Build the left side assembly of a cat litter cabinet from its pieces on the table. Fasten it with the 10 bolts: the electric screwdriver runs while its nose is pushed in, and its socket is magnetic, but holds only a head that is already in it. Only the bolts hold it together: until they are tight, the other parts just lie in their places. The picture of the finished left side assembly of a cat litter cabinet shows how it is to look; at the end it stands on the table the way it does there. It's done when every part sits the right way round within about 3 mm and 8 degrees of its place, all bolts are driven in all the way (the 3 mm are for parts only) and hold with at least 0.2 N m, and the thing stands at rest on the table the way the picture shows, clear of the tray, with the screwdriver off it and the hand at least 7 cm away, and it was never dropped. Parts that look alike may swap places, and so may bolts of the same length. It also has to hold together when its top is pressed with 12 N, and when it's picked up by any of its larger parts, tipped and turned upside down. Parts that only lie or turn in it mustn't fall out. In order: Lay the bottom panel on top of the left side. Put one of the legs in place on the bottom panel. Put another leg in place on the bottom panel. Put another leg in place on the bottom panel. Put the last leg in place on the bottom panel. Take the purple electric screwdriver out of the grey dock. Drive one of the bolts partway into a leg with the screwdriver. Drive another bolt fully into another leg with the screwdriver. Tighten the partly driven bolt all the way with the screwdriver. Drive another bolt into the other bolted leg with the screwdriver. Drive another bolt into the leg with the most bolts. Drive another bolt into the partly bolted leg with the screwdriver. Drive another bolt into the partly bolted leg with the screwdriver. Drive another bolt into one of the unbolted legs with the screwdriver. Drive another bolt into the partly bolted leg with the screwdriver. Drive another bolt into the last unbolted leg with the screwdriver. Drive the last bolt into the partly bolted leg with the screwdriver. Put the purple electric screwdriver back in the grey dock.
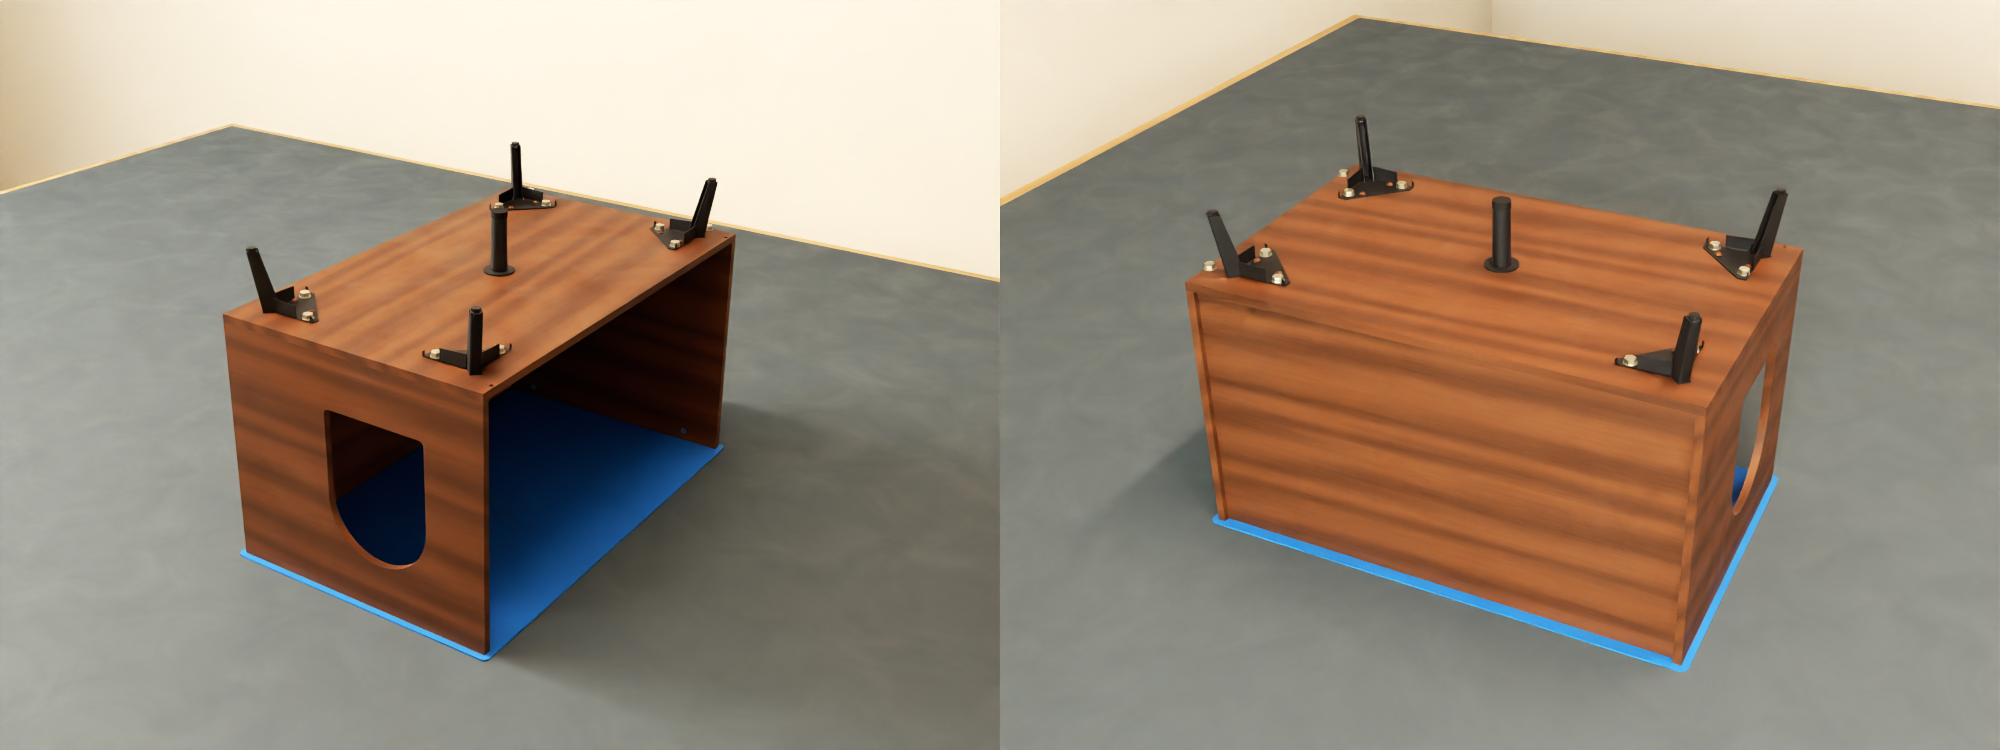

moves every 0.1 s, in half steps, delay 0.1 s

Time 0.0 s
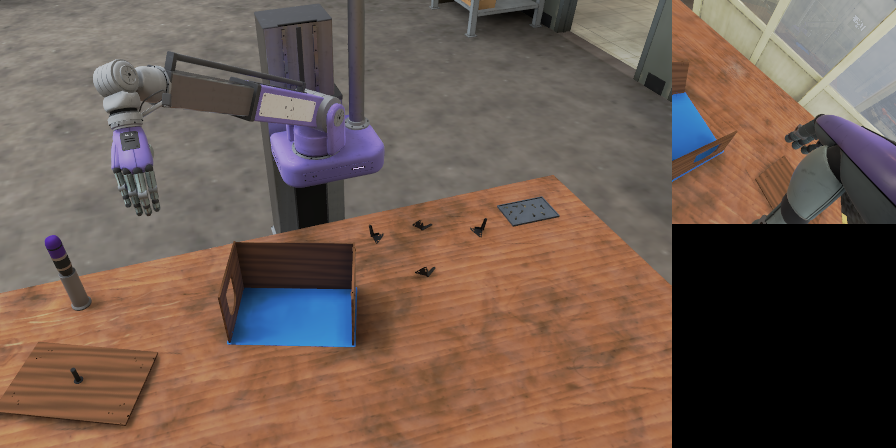C539 R403665482500600501529501404093t515490622i521603619m504605623r487605619l472601598e403627526

R500498502
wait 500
Ri499500500m500491501r500497501
Ri497500500m500472498r500478503l501490504
Ri495500500m501446483r501449493l503466506
Rm502443468r503434467l507442491
Ri497500500m502460467r503450460l508445474
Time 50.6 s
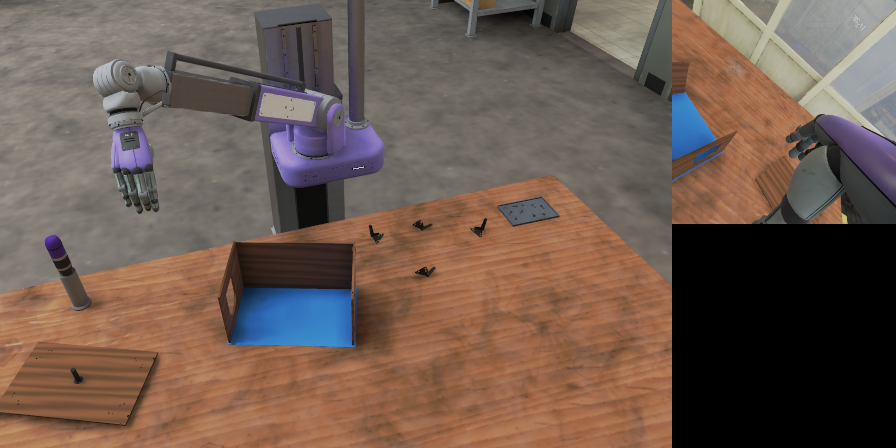C539 R403665482500600501529501404079t515490622i518603619m504565617r488570620l473581605e403627526

Rr502475465l507463468
Rm501495490r501493484l504486481
Rm500498496r501498494l502497494
Rr501499497l502499497
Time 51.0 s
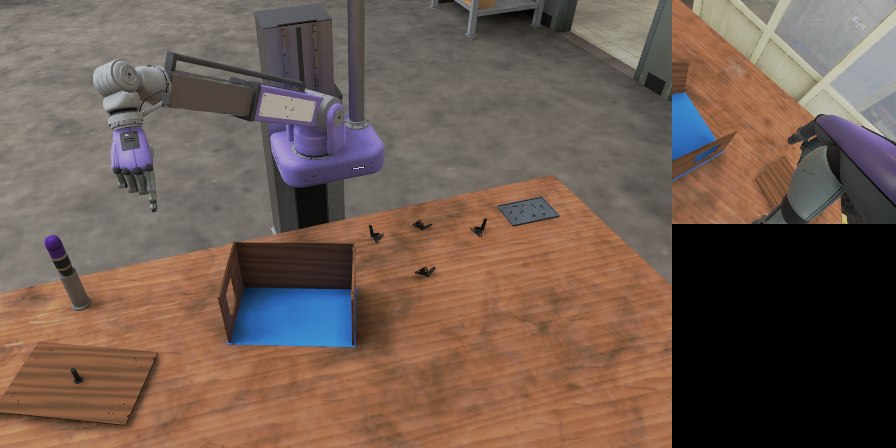C539 R403665482500600501529501404065t515490622i516603619m506537587r491532580l480533576e403627526

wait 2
Rl501500498
Rl501500498 B500493500
B500481500
B500467500
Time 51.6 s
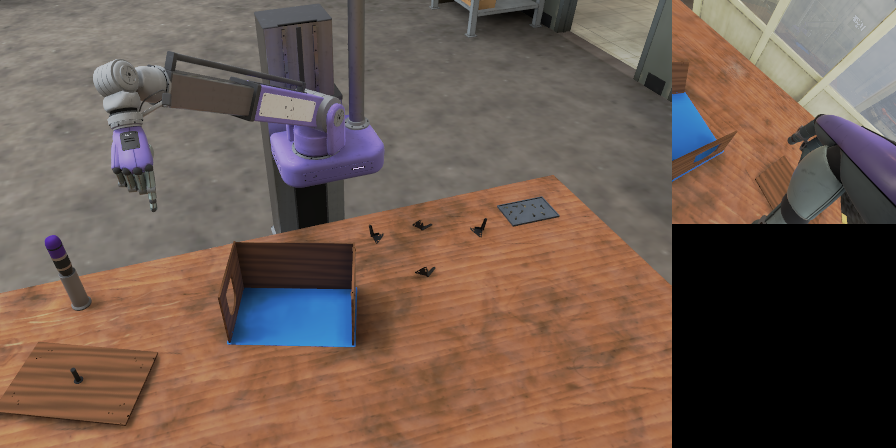C539 R402664482500600501529501404065t515490622i516603619m506536587r492531578l481532572e400627525

Rl501500499 B500455500
B500446500
B500441500
R500500500 B500440500
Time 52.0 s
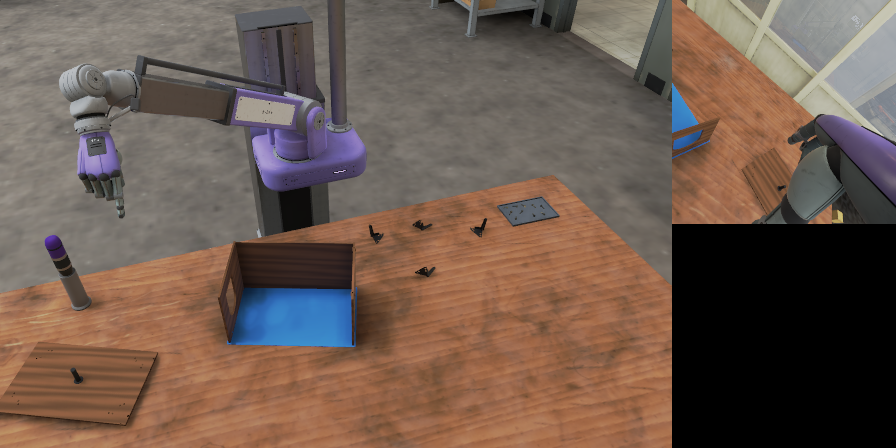C539 R382665476500600501529501404065t515490622i516603619m506536587r492531578l481532571e379627518

B500444500
B500452500
B500462500
B500476500
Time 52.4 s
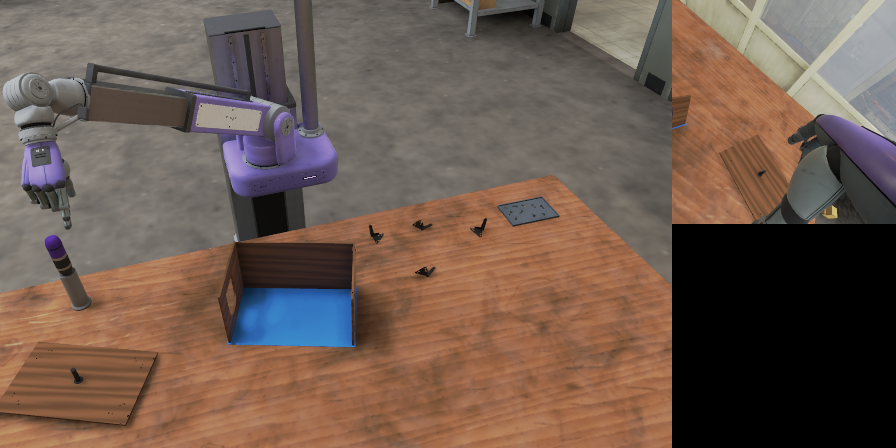C539 R359665469500600501529501404065t515490622i516603619m506536587r492531578l481532571e359627512

hold
hold
hold
hold
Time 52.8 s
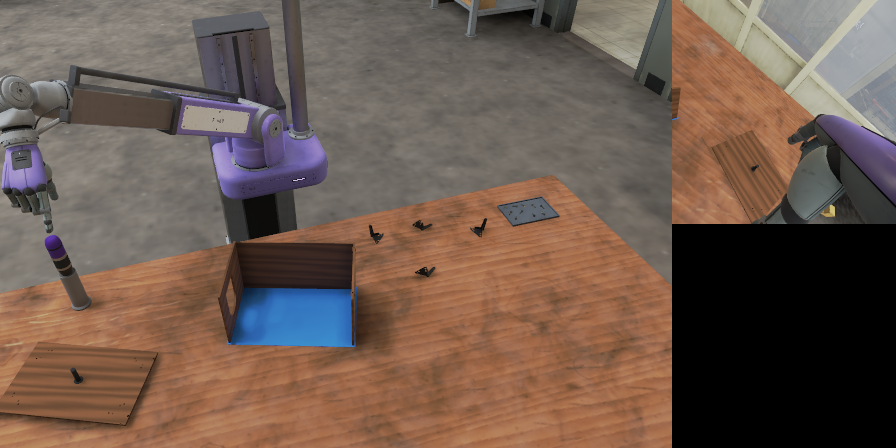C539 R357665468500600501529501404065t515490622i516603619m506536587r492531578l481532571e357627511

hold
hold
hold
hold
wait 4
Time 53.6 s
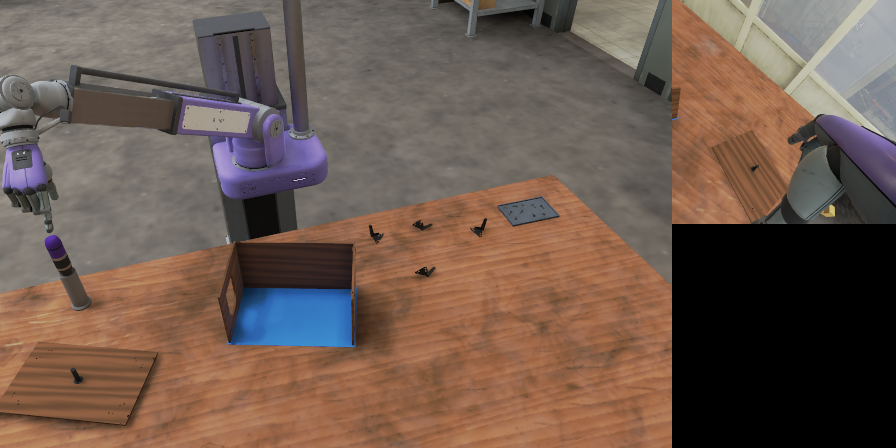C539 R356665468500600501529501404065t515490622i516603619m506536587r492531578l481532571e356627511

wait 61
R500494500t500502501i500498501
R500486498t500509502i500492503m500499498r500500498l501500499
R500492492500502500500t500521502i500482504m501498496r500499496l501499496
R501510486500506500500t501536499i501468503m501498496l502499496
R501532478500510500500t501535497i501468501m500498496r500499496l502499496
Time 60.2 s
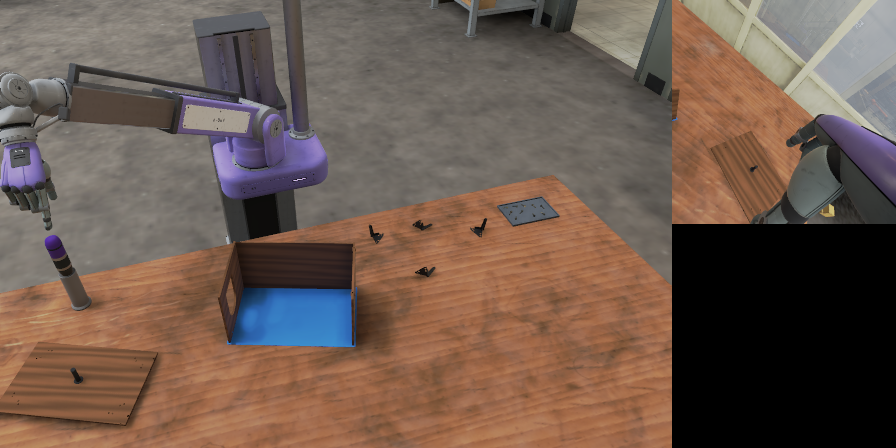C539 R356664467500600501528501404045t515503624i516591622m506535584r492531576l482532568e357627510

R499550474500510500500t503536490i503464495m500498496r500499496l502500496
R496564468498512502500t502517493i502481496m500498496r500499496l501499496
R498576462498514502500t502513493i502484495m500499496r500499496l501499496
R500588456500514500500t500497500i500501500m500499496r500499496l501499496
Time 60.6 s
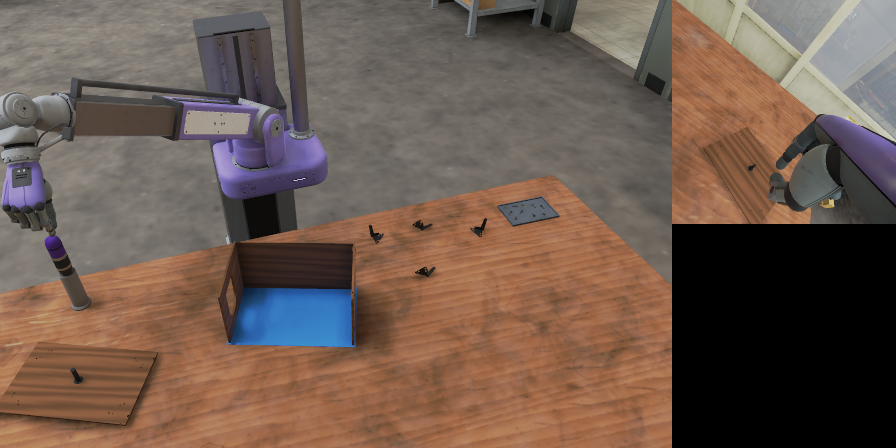C539 R355675460500600501520501402000t517540616i518554619m507533579r492530572l483531563e358638505

R497594452500514500500t500502500i500496499m500499496r500499496l501500496
R495596448498516500500t500477497i497527499m500503509r499501504l499502509
R497596446498516502500t498481491i499518487m500503509
R501594450498514502500t499488488i499513488m500502506
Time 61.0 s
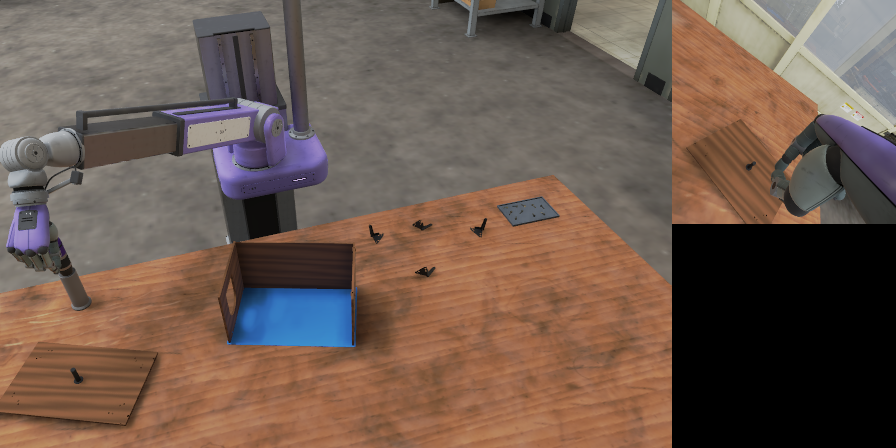C539 R355695450500600501510501400002t518532616i517564619m507533581r492529572l483530564e360655496

R503594452498514502500t500500490i500502490m500502504r500502504
R501598452498516500500t501508494i498511507m500501501r500501502
R499598450500516500500t500502498i500502500m500501502
R499594452500516500500i501496495m500501501
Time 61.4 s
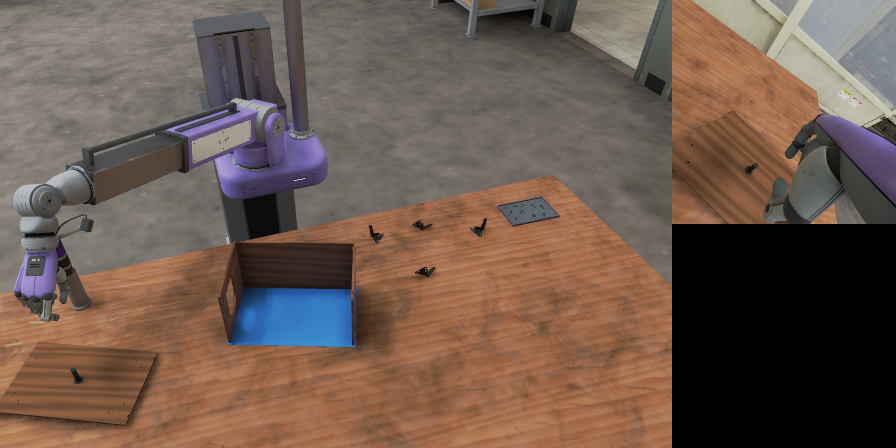C539 R355715439500600501499501400013t517528604i516576613m507535586r491531578l482532570e362672488

R502588456498514502500
R500574466498512502500t501499500
R501564474498508500500
R501552482498506500500
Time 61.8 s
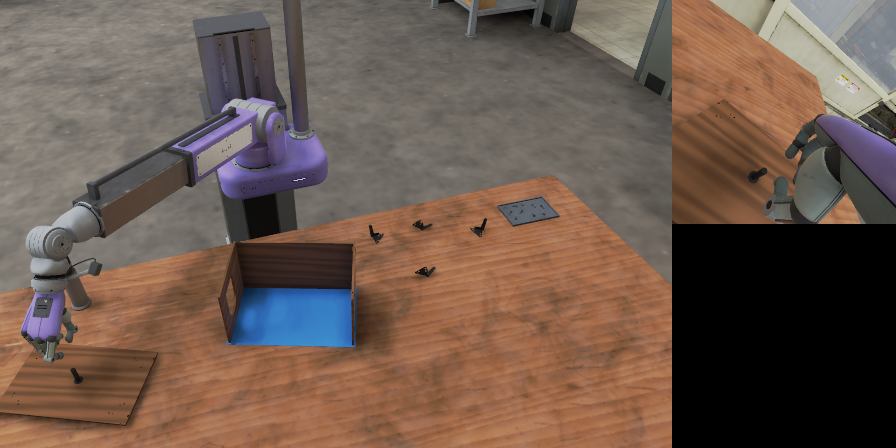C539 R355733431500600501490501401010t517527604i517569605m507536587r491531578l482532570e364687481

R502542492
R500528498
R500522500
R500512502
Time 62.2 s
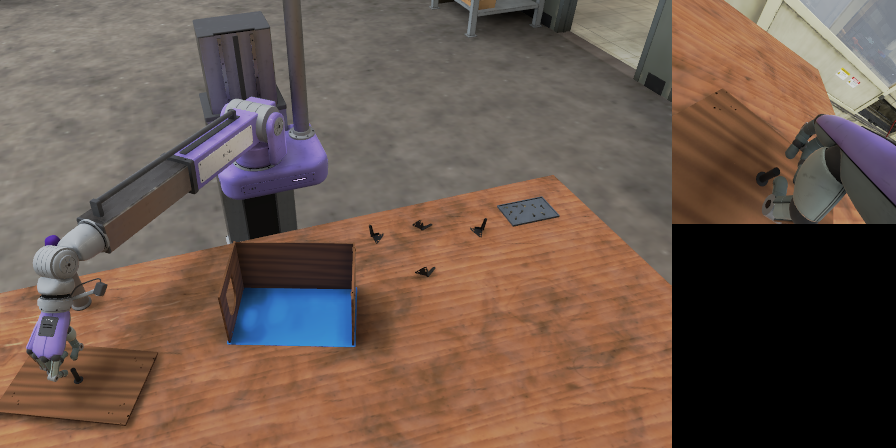C539 R355741429500600501488501401010t518527604i517569605m507536587r491531578l482532570e365693480

hold
hold
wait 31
Ri500499500
R500502502t500503500i501497500
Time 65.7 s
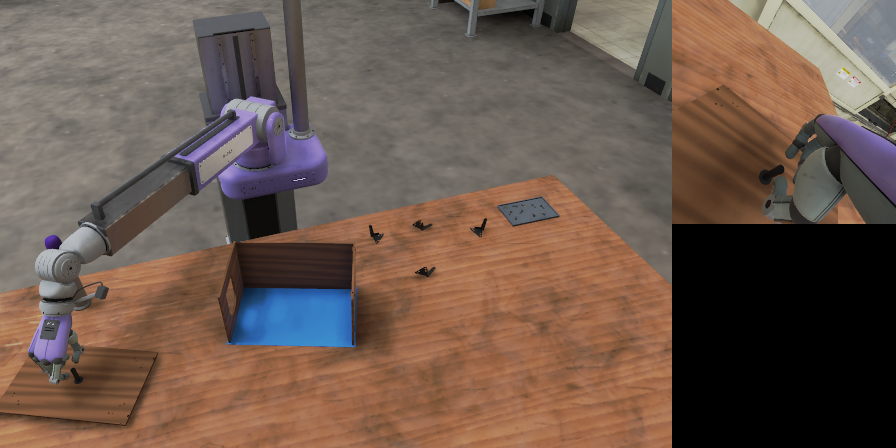C539 R355743429500600501488501401010t518527604i517569605m507536587r491531578l482532570e365694480

R500510502t499501500m500500499r500500499
R500514502t500504499i501495498m500499496r500499496l501500497
R502514502t501506498i501493497m500498496l502499496
R502514502t501506498m500498496r500499496
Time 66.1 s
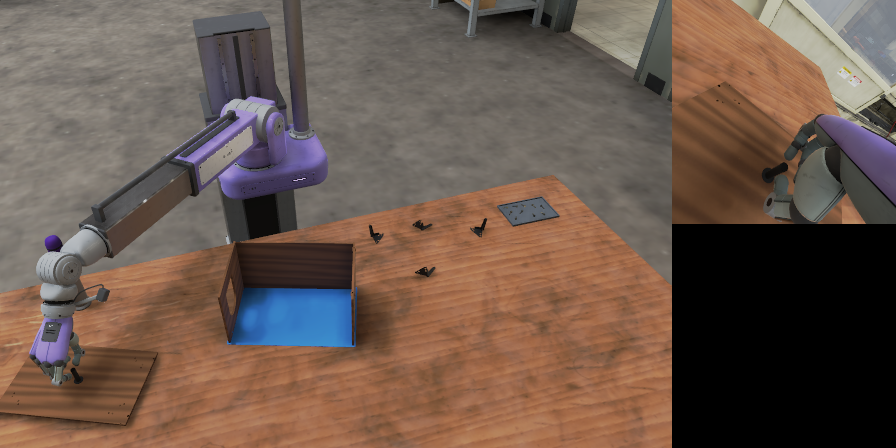C539 R355745429500600501488501401003t518531603i519563603m507535584r491531576l482532568e365696480

R502512504t500505499i500495499m500498496r500499496l502500496
R500506504t499497502i499504502m499501503r500501503l500501502
R500500502i499506503m500501503r500501503
Rt500497502i500502502m500502505r500501504l499501506
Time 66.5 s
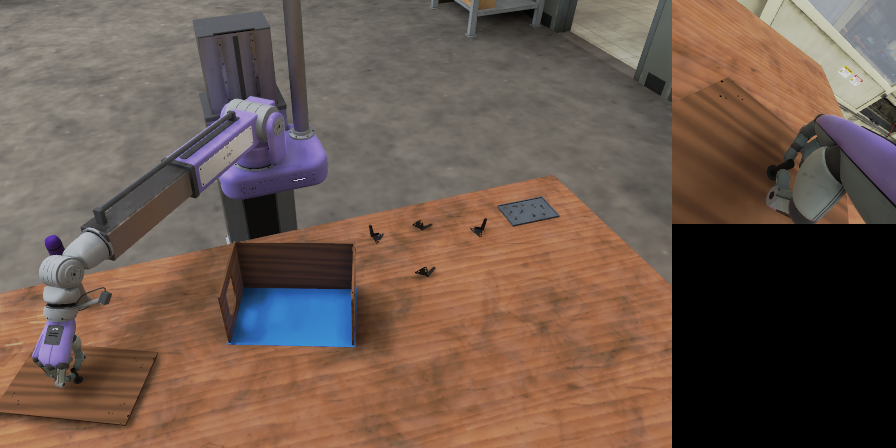C539 R355747429500600501488501401002t517532603i518563604m506535584r492531576l483532567e365698480

Rt500503501i500501501
hold
Rt500505500
hold
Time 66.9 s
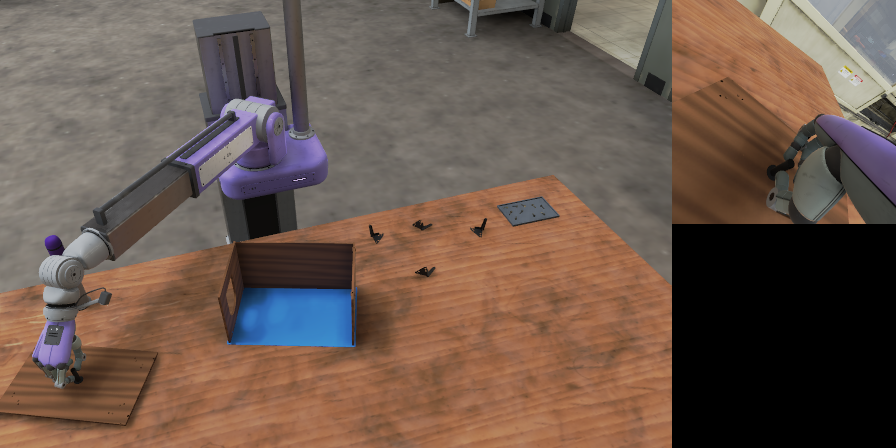C539 R355747429500600501488501401000t517535604i518564605m507536586r492531578l482532570e365698480

Rt500503500
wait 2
Rt500498499i500498499
Rt500500498i500495498m500499498r500499497l501500498
Rt501503497i501493497m500498496r500499496l501499496
Rt501505497i501493497m500498496r500499496l502499496
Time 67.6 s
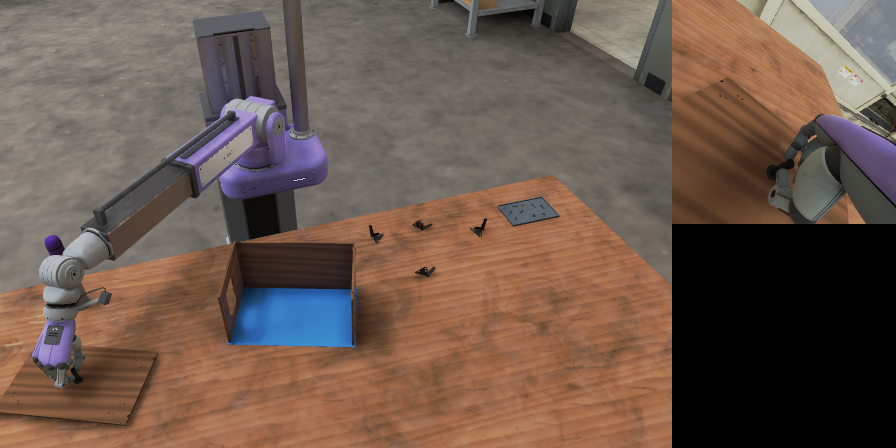C539 R355747429500600500488500401000t517537603i518561604m507535585r492531577l482532569e365698480

Rt501506498m500498496r500499496l502499496
Rm500498496r500499496l502500496
Ri501496498m500499496r500499496l501499496
Ri501495498m500499496r500499496l501499496
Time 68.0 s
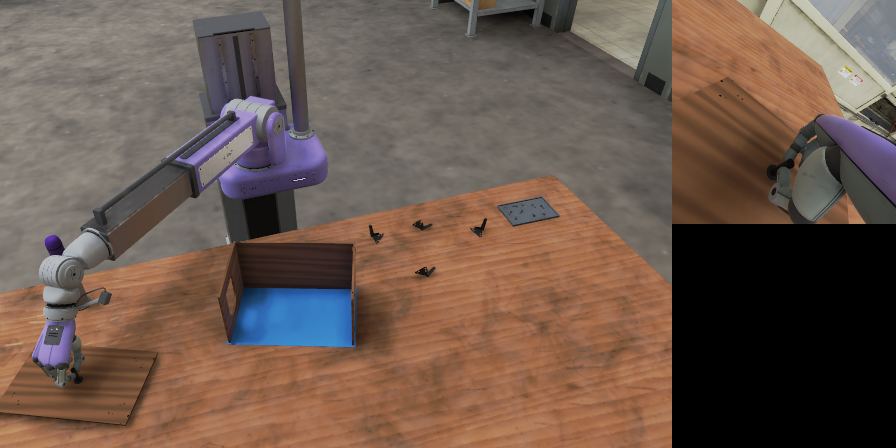C539 R355747429500600501488501401000t518538603i519559603m507533580r492530573l484531564e365698480

Rt500505497m500499496r500499496l500499496
Rt500506497m500499496r500499496
Rm500499496r500499496
Rm500500496r500499496l500501499
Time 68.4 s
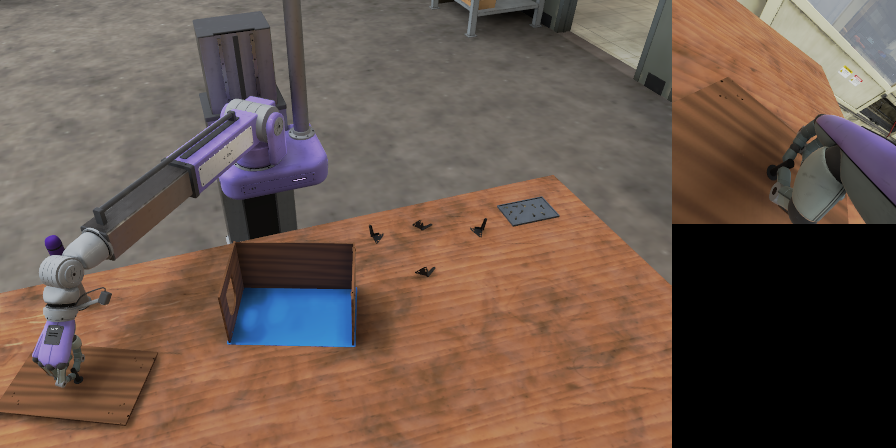C539 R355747429500600501488500401000t517539603i519559604m507532575r492529569l484530559e365698480

Rr500500496l500501499
Rm500500498
Rm500501498r500500497l500501499
R502494502m500501498r500500497
R502488502m500501498
R502482502t501506497i501494497r500501498
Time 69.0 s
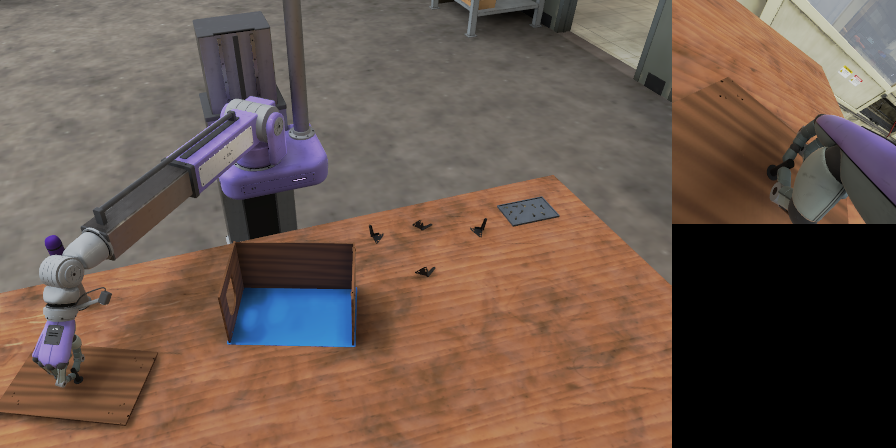C539 R355747429500600501488501401000t517539603i519559604m507532571r492528564l483531557e365697480

R500478502
R500482502
hold
hold
